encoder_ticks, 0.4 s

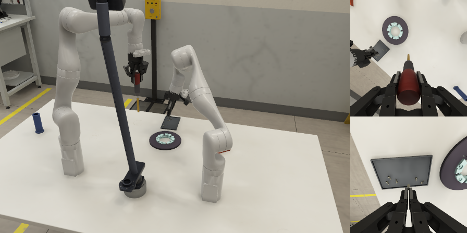R joints 36 57 25 63 -37 67 -96, 601 2 78, -8 22 -97, -100 0 8, 1. L joints 37 14 11 82 -3 84 104, 425 130 354, 1 0 -100, -77 64 -1, 34. Camera -1001 -411 991, 85 20 -49, 24 -97 2
2457,2691,2330,2768,1624,2812,958,1,2464,2204,2169,2985,2019,3001,3232,34

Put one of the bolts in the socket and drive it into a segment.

2385,2655,2249,2824,1621,2791,1215,0,2464,2204,2169,2983,2019,3003,3232,24
